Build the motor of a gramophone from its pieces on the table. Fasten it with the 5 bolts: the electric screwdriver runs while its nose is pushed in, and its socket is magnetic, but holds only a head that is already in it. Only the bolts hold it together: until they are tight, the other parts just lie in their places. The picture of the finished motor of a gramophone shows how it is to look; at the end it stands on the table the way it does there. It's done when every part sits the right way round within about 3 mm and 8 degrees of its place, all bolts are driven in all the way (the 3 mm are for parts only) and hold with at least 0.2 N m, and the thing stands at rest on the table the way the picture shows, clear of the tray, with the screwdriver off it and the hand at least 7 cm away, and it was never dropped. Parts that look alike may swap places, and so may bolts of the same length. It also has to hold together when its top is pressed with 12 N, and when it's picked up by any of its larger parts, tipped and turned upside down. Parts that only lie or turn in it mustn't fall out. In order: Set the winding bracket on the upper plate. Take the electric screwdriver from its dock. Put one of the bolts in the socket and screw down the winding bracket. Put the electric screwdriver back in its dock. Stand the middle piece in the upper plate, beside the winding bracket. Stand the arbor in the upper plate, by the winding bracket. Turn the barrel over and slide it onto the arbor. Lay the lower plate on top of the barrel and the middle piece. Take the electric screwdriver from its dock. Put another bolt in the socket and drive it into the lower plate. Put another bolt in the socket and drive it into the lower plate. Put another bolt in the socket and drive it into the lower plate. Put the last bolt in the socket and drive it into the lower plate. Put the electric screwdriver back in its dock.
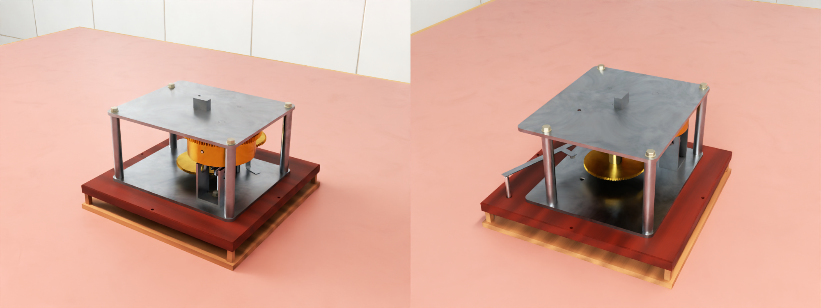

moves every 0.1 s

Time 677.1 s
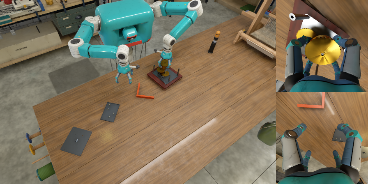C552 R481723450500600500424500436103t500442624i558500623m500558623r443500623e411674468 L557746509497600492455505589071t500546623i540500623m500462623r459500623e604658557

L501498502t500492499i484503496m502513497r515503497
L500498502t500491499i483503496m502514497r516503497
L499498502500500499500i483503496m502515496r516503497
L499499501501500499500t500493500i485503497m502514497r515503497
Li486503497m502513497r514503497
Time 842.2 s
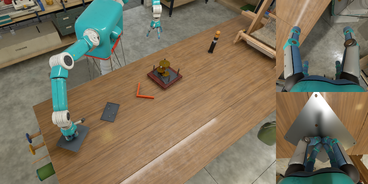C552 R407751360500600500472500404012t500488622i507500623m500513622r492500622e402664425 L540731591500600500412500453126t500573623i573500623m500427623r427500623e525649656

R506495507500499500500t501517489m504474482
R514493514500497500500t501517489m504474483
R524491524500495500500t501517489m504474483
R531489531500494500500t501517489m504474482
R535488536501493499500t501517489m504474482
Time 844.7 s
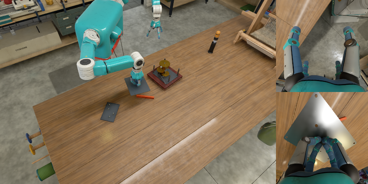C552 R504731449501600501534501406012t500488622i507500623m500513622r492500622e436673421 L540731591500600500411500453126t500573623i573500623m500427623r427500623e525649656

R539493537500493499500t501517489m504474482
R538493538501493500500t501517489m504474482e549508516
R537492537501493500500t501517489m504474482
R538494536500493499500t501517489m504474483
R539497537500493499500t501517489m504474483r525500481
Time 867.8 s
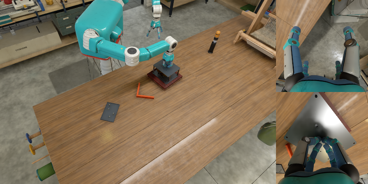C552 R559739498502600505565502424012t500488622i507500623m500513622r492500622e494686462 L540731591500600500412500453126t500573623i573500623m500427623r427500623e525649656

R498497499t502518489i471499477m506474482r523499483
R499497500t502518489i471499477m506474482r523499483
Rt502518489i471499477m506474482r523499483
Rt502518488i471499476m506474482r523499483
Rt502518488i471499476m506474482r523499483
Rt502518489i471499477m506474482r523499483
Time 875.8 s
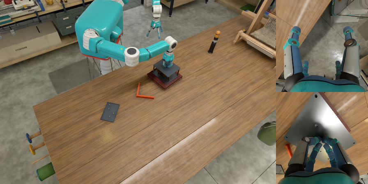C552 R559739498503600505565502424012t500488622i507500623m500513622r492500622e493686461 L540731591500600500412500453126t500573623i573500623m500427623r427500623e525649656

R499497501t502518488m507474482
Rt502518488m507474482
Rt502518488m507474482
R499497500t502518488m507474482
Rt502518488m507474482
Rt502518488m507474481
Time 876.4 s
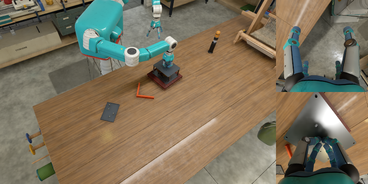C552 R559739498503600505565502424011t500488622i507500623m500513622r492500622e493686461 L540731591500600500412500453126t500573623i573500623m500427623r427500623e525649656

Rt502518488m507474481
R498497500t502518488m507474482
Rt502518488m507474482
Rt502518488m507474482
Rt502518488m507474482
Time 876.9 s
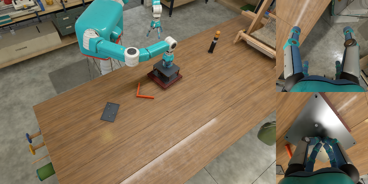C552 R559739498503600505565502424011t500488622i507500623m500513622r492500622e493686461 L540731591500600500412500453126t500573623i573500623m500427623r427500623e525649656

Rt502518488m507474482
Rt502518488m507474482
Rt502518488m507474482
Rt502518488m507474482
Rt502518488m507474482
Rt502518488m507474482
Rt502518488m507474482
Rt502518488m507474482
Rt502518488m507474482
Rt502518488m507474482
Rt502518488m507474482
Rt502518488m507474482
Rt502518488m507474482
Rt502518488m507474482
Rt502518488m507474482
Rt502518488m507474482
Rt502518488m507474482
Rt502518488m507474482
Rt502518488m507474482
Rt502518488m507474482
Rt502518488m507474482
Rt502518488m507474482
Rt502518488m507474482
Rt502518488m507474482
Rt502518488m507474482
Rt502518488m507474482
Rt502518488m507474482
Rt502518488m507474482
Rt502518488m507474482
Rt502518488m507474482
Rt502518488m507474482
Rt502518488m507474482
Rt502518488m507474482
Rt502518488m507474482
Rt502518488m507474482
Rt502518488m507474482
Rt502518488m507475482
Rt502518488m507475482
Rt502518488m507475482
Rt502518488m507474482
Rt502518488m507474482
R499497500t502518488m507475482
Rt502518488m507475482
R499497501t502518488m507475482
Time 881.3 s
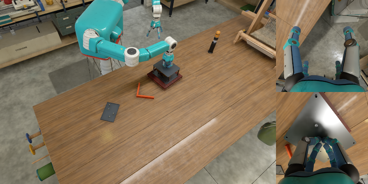C552 R559739498503600505565502424011t500488622i507500623m500513622r492500622e493686461 L540731591500600500412500453126t500573623i573500623m500427623r427500623e525649656

R499498501t502518488m507475482
Rt502518488m507474482
Rt502518488m507474482
Rt502518488m507475482
Rt502518488m507475482
Rt502518488m507475482
Rt502518488m507475482
Rt502518488m507475482
Rt502518488m507475482
Rt502518488m507475482
Rt502518488m507475482
Rt502518488m507475482
Rt502518488m507475482
Rt502518488m507475482
Rt502518488m507475482
Rt502518488m507475482
Rt502518488m507475483
Rt502518488m507475483
Rt502518488m507475483
Rt502518488m507475482
Rt502518488m507475483
Rt502518488m507475483
Rt502518488m507475483
Rt502518488m507475483
Rt502518488m507475483
Rt502518488m507475483
Rt502518488m507475483
Rt502518488m507475483
Rt502518488m507475483
Rt502518488m507475483
Rt502518488m507475483
Rt502518488m507475483
Rt502518488m507475483
Rt502518488m507475483
Rt502518488m507475483
Rt502518488m507475483
Rt502518488m507475483
Rt502518488m507475483
Rt502518488m507475483
Rt502518488m507475483
Rt502518488m507475483
Rt502518488m507475483
Rt502518488m507475483
Rt502518488m507475483
Rt502518488m507475483
Rt502518488m507475483
Rt502518488m507475483
R499496500t502517490i475500482m507476485r521500485
Rt502515491i478500485m507479487r519500487
R499497499t501510494i484500490m504485492r513500492
R499497500t500503498i495500497m502495498r504500498
R499496500t500499500i501500500m500501500r499500500
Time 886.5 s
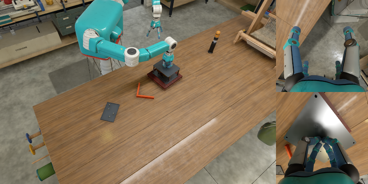C552 R559740498503600505565502424013t500487622i508500624m500513623r491500623e493686461 L540731591500600500412500453126t500573623i573500623m500427623r427500623e525649656

R499494501t500498500i502500500m500502500r498500500
R499493501t500500499i499500499m500500499r500500499
R499493501t500499499i500500499m500500499r500500499
R499493500t500496500i507500500m500504500r493500500
R500492500t500493501i513500500m500507501r489500501
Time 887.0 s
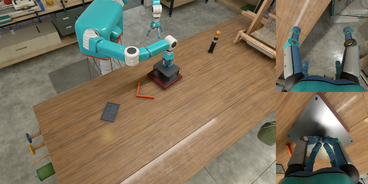C552 R559737499503600505565502424017t500485622i509500623m500515622r489500622e493685462 L540731591500600500412500453126t500573623i573500623m500427623r427500623e525649656

R500490500t500496501i510500500m500504501r492500501
R499487501t500495500i510500500m500506500r492500500
R499485500t500496500i507500500m500504500r494500500
R499486500t500495500i506500500m500505500r495500500
R499489500
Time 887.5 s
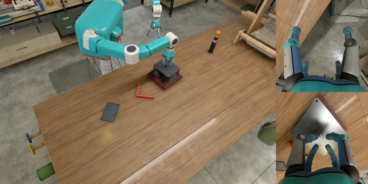C552 R559731499503600505565502424033t500477623i523500623m500523623r477500623e494682462 L540731591500600500412500453126t500573623i573500623m500427623r427500623e525649656

Rr498500500
hold
hold
hold
hold
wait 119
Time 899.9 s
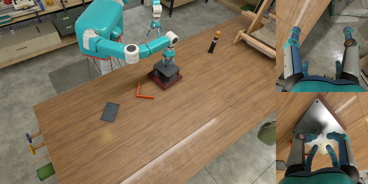C552 R559730499503600505565502424036t500475623i525500623m500525623r475500623e494681462 L540731591500600500412500453126t500573623i573500623m500427623r427500623e525649656

R500498502 L499499502 B500500506
R503498507500499500500 L498499506500498500500 B500500517
R507498517500497500500 L495498514500496500500 B500500532
R509498526499495500500 L493498521500495500500 B500501545
R509498529499494500500 L493499523500495500500 B500503555
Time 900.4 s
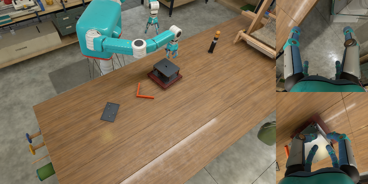C552 R568730520502600505577502436036t500475623i525500623m500525623r475500623e505681474 L534731608500600500421500439126t500573623i573500623m500427623r427500623e514649668

R508499527500495500500 L493499521500495500500 B500505563
R506498523500496500500 L493498518500496500500 B500507568
R502498520500497499500 L493498515500497500500 B500510569
R500498513 L496499510 B500513566
R500499505 L499499505 B500515561
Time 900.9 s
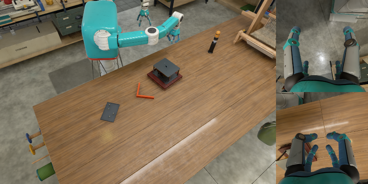C552 R576729563500600506592502461037t500475623i525500623m500525623r475500623e526680507 L517731636500600500442500419126t500573623i573500623m500427623r427500623e478650690

R499499499500501500500 L502499501500501500500 B500518553
R499498493500502500500 L506499498500503500500 B499520543
R500499486500504500500 L509498495500504500500 B498523531
R500499481500505500500 L511497492501504500500 B498524523
R499497481500504500500 L510498491500504500500
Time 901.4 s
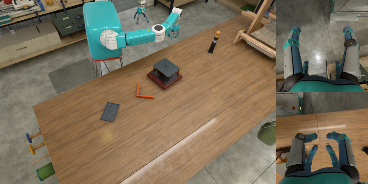C552 R577730578500600505596502471037t500475623i525500623m500525623r475500623e537681515 L511731646500600500450500413126t500573623i573500623m500427623r427500623e462650693

R500498480501504500500 L511498490500505500500 B505526502
R500499481501504500500 L509498490500504499500 B519526501
R504500486500504501500 L511501494500503500500e510497492 B533526488
R507502484499504501500 L515501493500504501500 B543524482
R503500482 L512498489500504500500 B549523480
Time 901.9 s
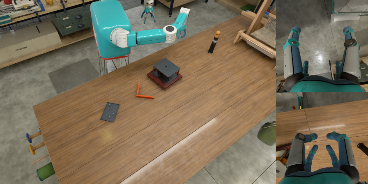C552 R595730579500600506595502468037t500475623i525500623m500525623r475500623e556681513 L531731650500600500447500415126t500573623i573500623m500427623r427500623e478649694

R499497487500502500500 L505497491 B550523478
R498496493 L501498495 B546522477
R500498495500501500500 L501499496500501500500 B537521477
R500498495 L500498496 B524521477
R497497496 L498497497 B510521476
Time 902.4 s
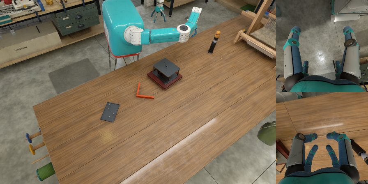C552 R615730583500600506594502466037t500475623i525500623m500525623r475500623e579681516 L552732653499600500446500416126t500573623i573500623m500427623r427500623e503650699

R496497495 L498497496 B501521472
R499498493 L500498495 B497520477
R500499500 L500499499 B496518479
R500499502 L498499500 B496517478
R499498498 L499499498 B496516472
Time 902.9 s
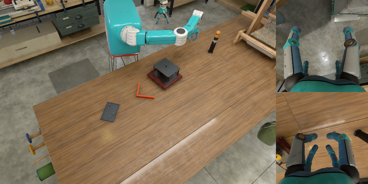C552 R615730570500600506591502458037t500475623i525500623m500525623r475500623e573681507 L559731646500600500438500421126t500573623i573500623m500427623r427500623e515650696

R499498489500501500500 L502498493500501500500 B496515465
R499499484500502500500 L505499489500502500500 B496514459
R499500484500503500500 L506499488500503500500 B497512453
R498499484500503500500 L506499488500503500500 B497510448
R497498483500503500500 L505499487500503500500 B497509440
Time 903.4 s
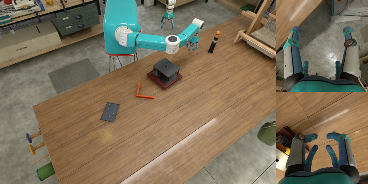C552 R609730539502600505580502440037t500475623i525500623m500525623r475500623e558681485 L571731626500600500423500436126t500573623i573500623m500427623r427500623e538650684

R496498482500503500500 L503498486 B497506437
R495498484 L502498487500502499500 B497504433
R495498487500501500500 L501499488500502500500 B498501430
R495498488500502500500 L500498488500502500500 B499498426
R495498487 L500499488 B500496423
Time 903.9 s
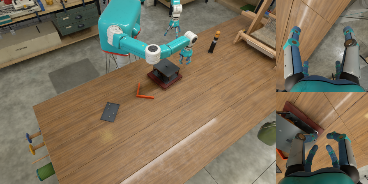C552 R588730495503600505555502417037t500475623i525500623m500525623r475500623e526681461 L580731589500600500406500465126t500573623i573500623m500427623r427500623e565651659

R493498487500502500500 L499498488500501500500 B500493420
R493499489 L498498489500502500500 B501489420
R495499492 L497499492 B502486420
R497499493 L497499493 B502483422
R498498496 L497498497500499500500 B501480427
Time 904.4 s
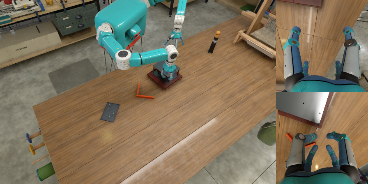C552 R556730462505600503527502404037t500475623i525500623m500525623r475500623e482681449 L578731554500600500400500496126t500573623i573500623m500427623r427500623e588651620

R502498499500499500500 L497498501500498500500e498495499 B500477434
R504498501500498500500 L497499502499498500500 B499473435
R500499498 L496499499 B499471433
R497499496 L495498496 B498468435
R499498497500499500500 L496498498500499500500 B498465443
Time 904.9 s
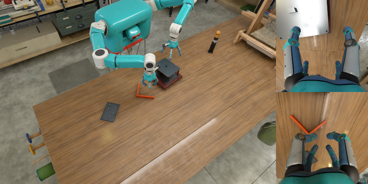C552 R523730442506600502500502400037t500475623i525500623m500525623r475500623e448681452 L568731525500600500402500522126t500573623i573500623m500427623r427500623e597650586

R503497501500498500500 L498498503500498500500 B498462445
R504499499500498500500 L499498503500498500500 B498459455
R509500500500497500500 L502499505500497500500 B498456464
R512497502500496500500 L503498508500497500500 B497454467
R508497501 L501498507500498500500 B497452472
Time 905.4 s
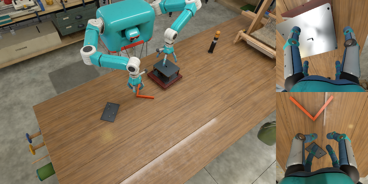C552 R500730434506600502485503401037t500475623i525500623m500525623r475500623e429681460 L558731508500600500407500538126t500573623i573500623m500427623r427500623e599650561

R504498501 L500498504500498500500 B497451465
R493498499 L495498499500500500500 B498450461
R492499499 L494499498 B500449466
R499499500500499500500 L498499501500500500500 B502447474
R511499501500497500500 L504499506500497500500 B503446490
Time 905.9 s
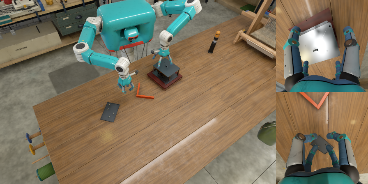C552 R485730433506600501476503403037t500475623i525500623m500525623r475500623e417681466 L550731502500600501411499546126t500573623i573500623m500427623r427500623e597649549

R521498503499496500500 L510499512499495500500
R518497504499497500500 L508498512
L503498505500499500500
R501499500500499500500 L501499501
R502498501 L501499503500499500500
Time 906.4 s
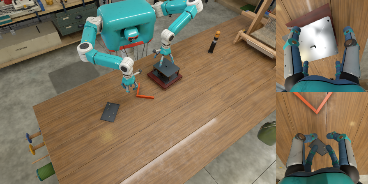C552 R490730433506600501479502402037t500475623i525500623m500525623r475500623e423681467 L552731504500600500410500543126t500573623i573500623m500427623r427500623e599649552

R505497502500499500500 L502498504
R504498501 L501498503500499499500
R502500500 L501499502
R501499501 L500499501
hold
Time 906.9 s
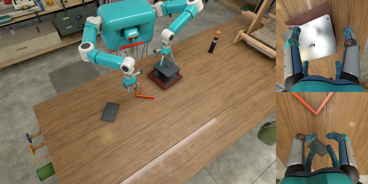C552 R492730434506600501480502402037t500475623i525500623m500525623r475500623e425681467 L553731506500600500409500541126t500573623i573500623m500427623r427500623e600648552

R499498501 B500500500
R499499500
R494498499
R508499502500498500500 L504499503500499500500
R509500500
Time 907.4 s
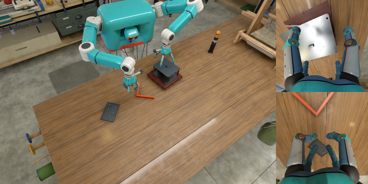C552 R492730434506600501480502402037t500475623i525500623m500525623r475500623e425681468 L553731506500600500409500541126t500573623i573500623m500427623r427500623e600648553

R500497502
R493497502500501500500 L496497500
R495499500 L497498497
R498500499500501500500 L499499498500501500500
hold
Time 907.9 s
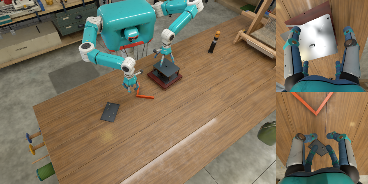C552 R492730433505600501480502402037t500475623i525500623m500525623r475500623e425681467 L553731505500600500409500541126t500573623i573500623m500427623r427500623e600648553

R498498502
hold
L500499500
R499498500
hold
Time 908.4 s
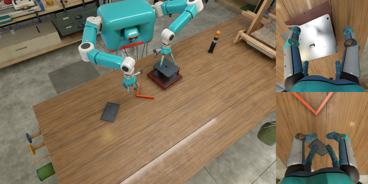C552 R492730433506600501480502402037t500475623i525500623m500525623r475500623e425681467 L553731506500600500409500542126t500573623i573500623m500427623r427500623e600648553

hold
hold
hold
hold
hold
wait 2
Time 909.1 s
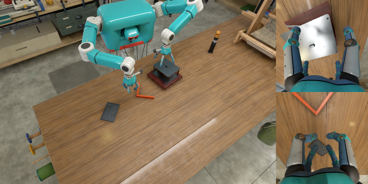C552 R492730433506600501480502402037t500475623i525500623m500525623r475500623e425681467 L553731506500600500409500542126t500573623i573500623m500427623r427500623e600648553

hold
hold
hold
hold
hold
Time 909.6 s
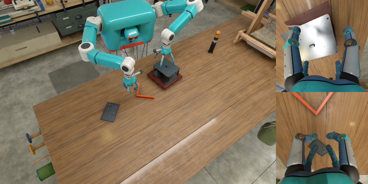C552 R492730433506600501480502402037t500475623i525500623m500525623r475500623e425681467 L553731506500600500409500542126t500573623i573500623m500427623r427500623e600648553

hold
hold
hold
hold
hold
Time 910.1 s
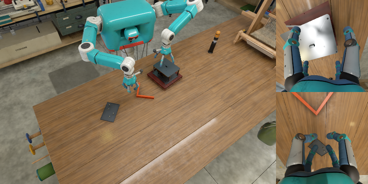C552 R492730433506600501480502402037t500475623i525500623m500525623r475500623e425681467 L553731506500600500409500542126t500573623i573500623m500427623r427500623e600648553

hold
hold
hold
R500499501
hold
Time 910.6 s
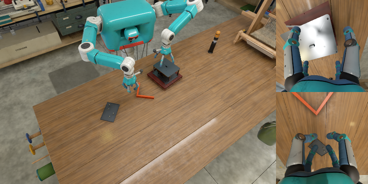C552 R492730433506600501480502402037t500475623i525500623m500525623r475500623e425681467 L553731506500600500409500542126t500573623i573500623m500427623r427500623e600648553

hold
R500498501
hold
hold
hold
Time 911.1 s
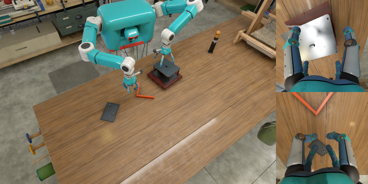C552 R492730434506600501480502402037t500475623i525500623m500525623r475500623e425681467 L553731506500600500409500542126t500573623i573500623m500427623r427500623e600648552

hold
hold
hold
hold
hold
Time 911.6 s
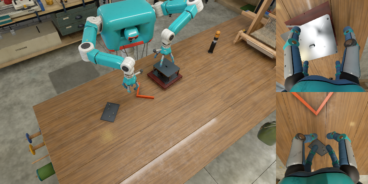C552 R492730434506600501480502402037t500475623i525500623m500525623r475500623e425681467 L553731506500600500409500542126t500573623i573500623m500427623r427500623e600648552

hold
hold
hold
hold
hold
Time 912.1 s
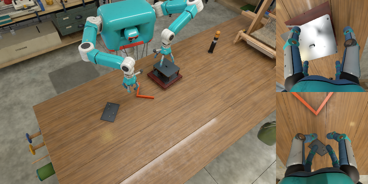C552 R492730434506600501480502402037t500475623i525500623m500525623r475500623e425681467 L553731506500600500409500542126t500573623i573500623m500427623r427500623e600648552

hold
hold
L500499501t500499500i499500500m500501500r501500500
L506497505500497500500t500496501i494500502m500506502r506500502
L515494511500493500500t500491503i487500504m500513504r513500504
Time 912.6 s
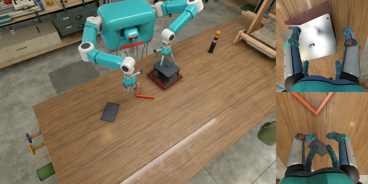C552 R492730433506600501480502402037t500475623i525500623m500525623r475500623e425681467 L554731506500600500408500540126t500572624i571500623m500429624r429500624e601648554

L526490518500489500500t500484504i476500505m500524505r523500505
L535488524500486500500t500480503i470500503m500529503r529500503
L540489528500483500500t500482502i472500501m500528501r528500501e522495544
L542489529500482500500t500486500i478500498m500522498r522500498
L541488529500482500500t500491498i488500497m500512497r512500497
